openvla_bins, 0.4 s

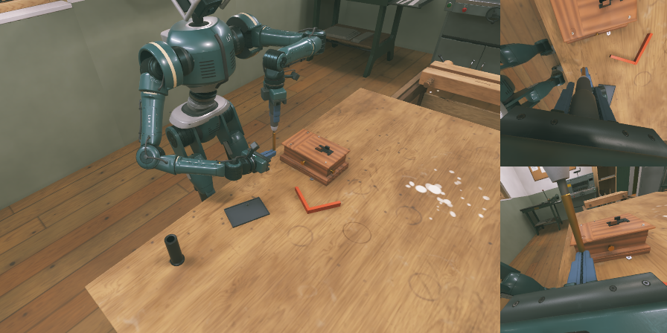R 87 -53 1265, 70 -31 64, 71 43 -56, 2. L 88 -185 1163, 4 76 65, 28 61 -74, 35. Base. Camera 905, -5 -76 -65

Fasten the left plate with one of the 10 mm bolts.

128 128 128 128 128 128 22 128 126 126 128 128 128 1 128 128 128
